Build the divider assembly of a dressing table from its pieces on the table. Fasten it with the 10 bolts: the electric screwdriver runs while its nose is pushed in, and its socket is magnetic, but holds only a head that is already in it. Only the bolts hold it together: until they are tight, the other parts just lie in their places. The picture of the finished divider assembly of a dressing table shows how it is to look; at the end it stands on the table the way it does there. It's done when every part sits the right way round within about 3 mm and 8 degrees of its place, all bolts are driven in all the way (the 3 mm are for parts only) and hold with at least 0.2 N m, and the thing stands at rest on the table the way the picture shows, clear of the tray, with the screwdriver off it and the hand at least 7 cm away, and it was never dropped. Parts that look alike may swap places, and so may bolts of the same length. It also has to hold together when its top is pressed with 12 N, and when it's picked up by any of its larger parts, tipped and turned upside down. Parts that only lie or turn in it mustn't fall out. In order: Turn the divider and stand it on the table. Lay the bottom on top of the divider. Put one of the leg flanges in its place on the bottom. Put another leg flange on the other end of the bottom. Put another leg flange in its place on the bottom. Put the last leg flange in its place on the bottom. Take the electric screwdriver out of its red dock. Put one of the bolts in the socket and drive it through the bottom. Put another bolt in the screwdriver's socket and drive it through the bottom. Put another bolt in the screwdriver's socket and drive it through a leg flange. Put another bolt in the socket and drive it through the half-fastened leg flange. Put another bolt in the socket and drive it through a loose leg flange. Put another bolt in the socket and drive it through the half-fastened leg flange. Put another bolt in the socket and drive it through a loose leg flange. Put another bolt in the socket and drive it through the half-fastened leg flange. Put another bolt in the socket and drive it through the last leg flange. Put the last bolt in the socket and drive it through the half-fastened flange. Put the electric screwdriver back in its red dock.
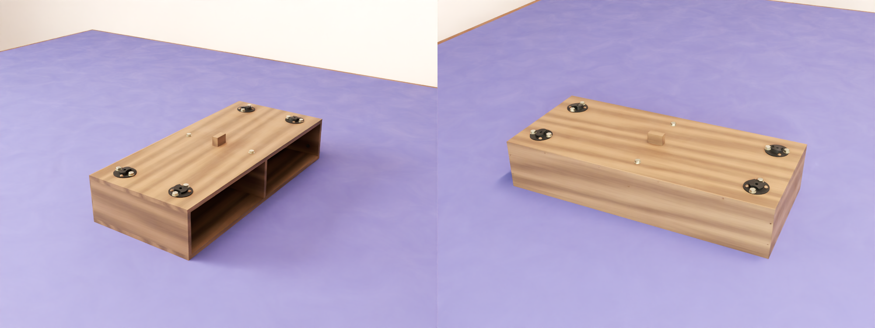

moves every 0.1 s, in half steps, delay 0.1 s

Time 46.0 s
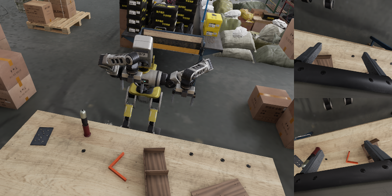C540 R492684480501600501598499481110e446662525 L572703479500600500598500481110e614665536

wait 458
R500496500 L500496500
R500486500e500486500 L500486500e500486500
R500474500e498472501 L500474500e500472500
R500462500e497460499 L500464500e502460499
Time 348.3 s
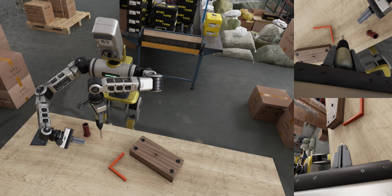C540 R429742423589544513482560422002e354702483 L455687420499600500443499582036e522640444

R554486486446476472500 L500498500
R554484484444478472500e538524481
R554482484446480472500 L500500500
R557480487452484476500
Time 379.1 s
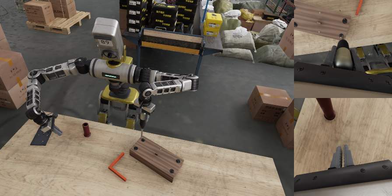C540 R382750443546589505532489406007e335690508 L513706441499600499416500554036e577658473

R398520541492490539500
R398518541492490539500
R397518539493492541500
R407522536493492536500
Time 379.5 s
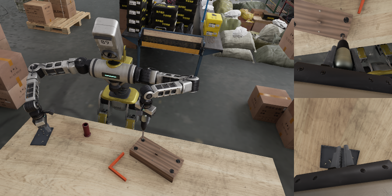C540 R359754452518598501541493409007e332685520 L514709441500600500416500555036e578660474

R420532531496494531500
R446538522497496522500
R474538511
R492526503
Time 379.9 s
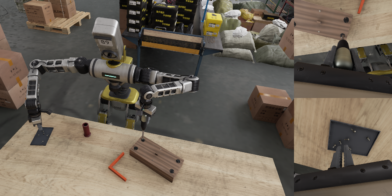C540 R342761458495600497546499411007e331684527 L514709441500600500416500555036e578660474

hold
hold
hold
R500500500
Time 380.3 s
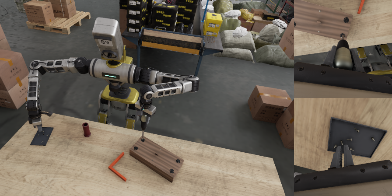C540 R341764459495600497546500411007e331684527 L514709441500600500416500555036e578660474

hold
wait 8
L499502498
L497512497e499496498
L497520497
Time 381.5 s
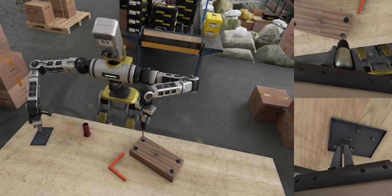C540 R341764459495600497546500411007e331684527 L514710441500600500416500555036e578660473

L499516498
L500508500
L500504500
L499504498
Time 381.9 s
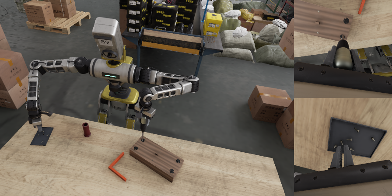C540 R341764459495600497546500411007e331684527 L513713441500600500416500555036e578660473

hold
L500504500
hold
hold
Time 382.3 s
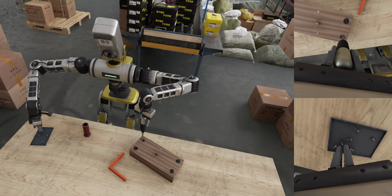C540 R341764459495600497546500411007e331684527 L513714440500600500416500555036e578660473

hold
L500500500
L500506500
L500508500
L500506500
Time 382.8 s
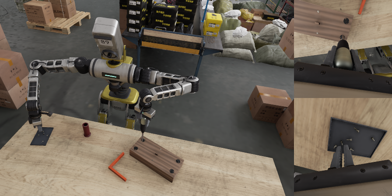C540 R341764459495600497546500411007e331684527 L513715441500600500416500555036e578660473

L500508500
L500512500
L500512500
hold
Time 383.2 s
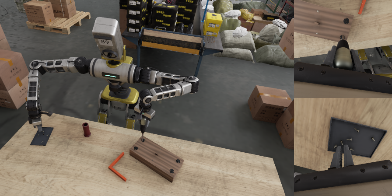C540 R341764459495600497546500411007e331684527 L513716441500600500416500554036e578661473

L502510499
hold
hold
L500512500
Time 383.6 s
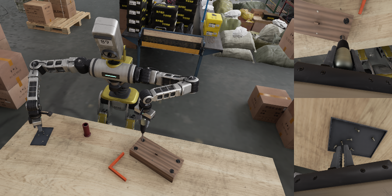C540 R341764459495600497546500411007e331684527 L513716440500600500416500555036e578661473

hold
hold
hold
L501512502
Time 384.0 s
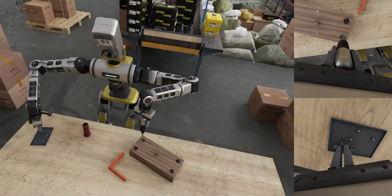C540 R341764459495600497546500411007e331684527 L513716441500600500416500554036e578661472

hold
hold
L502512499
hold
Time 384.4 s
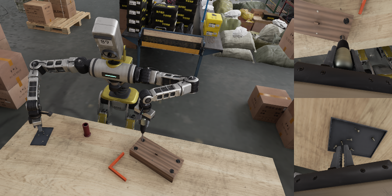C540 R341764459495600497546500411007e331684527 L513716441500600499416500554036e578661473

hold
hold
hold
hold
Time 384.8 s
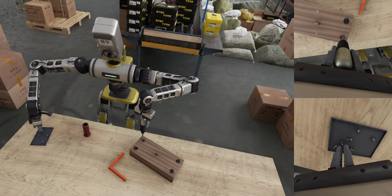C540 R341764459495600497546500411007e331684527 L513716441500600500416500554036e578661473

hold
hold
hold
hold
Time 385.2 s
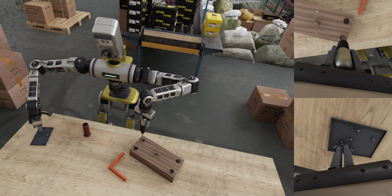C540 R341764459495600497546500411007e331684527 L513717441500600500416500554036e578661473

hold
hold
hold
hold
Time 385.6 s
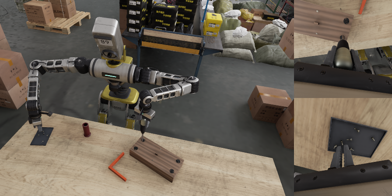C540 R341764459495600497546500411007e331684527 L513717441500600500416500554036e578661473

hold
hold
hold
hold
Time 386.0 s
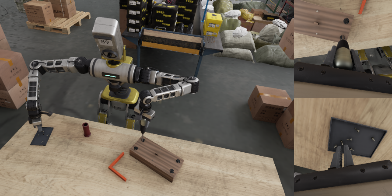C540 R341764459495600497546500411007e331684527 L513717441500600500416500554036e578661473

hold
hold
hold
hold
